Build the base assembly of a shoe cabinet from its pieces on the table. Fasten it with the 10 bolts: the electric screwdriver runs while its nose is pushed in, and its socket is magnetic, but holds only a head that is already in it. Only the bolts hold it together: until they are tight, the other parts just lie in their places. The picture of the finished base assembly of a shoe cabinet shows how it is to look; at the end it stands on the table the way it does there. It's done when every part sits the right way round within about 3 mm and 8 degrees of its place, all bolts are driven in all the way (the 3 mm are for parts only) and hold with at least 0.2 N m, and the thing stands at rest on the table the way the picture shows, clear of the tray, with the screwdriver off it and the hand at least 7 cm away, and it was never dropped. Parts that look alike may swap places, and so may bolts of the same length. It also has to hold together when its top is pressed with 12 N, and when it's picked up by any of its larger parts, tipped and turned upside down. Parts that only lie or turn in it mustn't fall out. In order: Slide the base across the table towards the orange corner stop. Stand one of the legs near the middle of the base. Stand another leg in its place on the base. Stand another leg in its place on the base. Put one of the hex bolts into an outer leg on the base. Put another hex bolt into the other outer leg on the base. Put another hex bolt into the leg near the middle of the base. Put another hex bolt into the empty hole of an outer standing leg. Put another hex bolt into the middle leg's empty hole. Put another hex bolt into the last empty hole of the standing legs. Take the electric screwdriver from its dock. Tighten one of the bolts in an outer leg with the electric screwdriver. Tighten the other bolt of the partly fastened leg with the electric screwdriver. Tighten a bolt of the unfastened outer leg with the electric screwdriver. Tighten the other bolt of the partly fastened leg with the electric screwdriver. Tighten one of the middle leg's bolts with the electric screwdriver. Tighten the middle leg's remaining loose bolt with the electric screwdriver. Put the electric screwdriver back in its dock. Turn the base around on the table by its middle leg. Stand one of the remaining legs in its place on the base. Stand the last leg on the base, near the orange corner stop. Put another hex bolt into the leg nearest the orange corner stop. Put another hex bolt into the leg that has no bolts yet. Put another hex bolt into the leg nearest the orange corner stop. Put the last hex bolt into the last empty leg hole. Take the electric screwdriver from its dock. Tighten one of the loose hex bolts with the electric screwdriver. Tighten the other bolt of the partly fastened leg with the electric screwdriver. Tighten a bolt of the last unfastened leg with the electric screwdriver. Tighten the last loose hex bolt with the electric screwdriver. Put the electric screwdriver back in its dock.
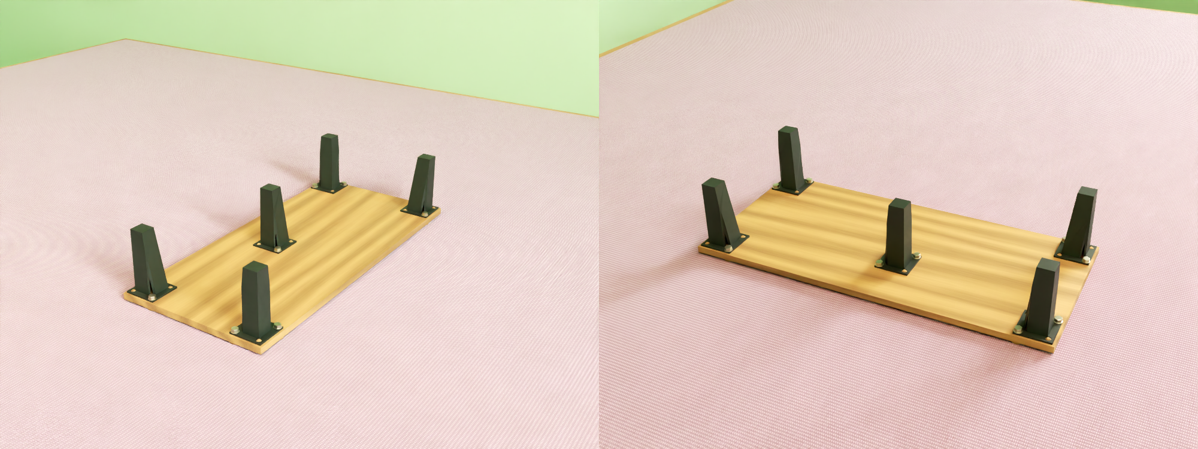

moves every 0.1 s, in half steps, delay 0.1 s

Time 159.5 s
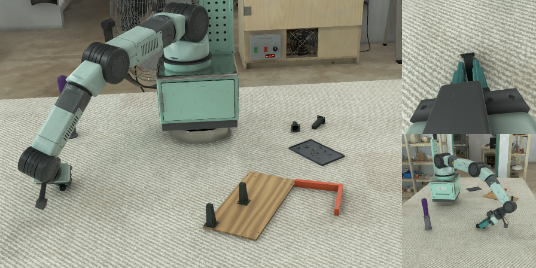C524 R387702624503564576600499497016e426617631

hold
hold
hold
hold
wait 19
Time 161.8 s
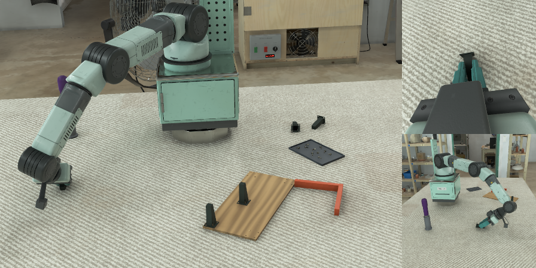C524 R387702624503564576600499497015e426617631

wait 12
R500498500
R500490500
R500476500
R502458498498498498500
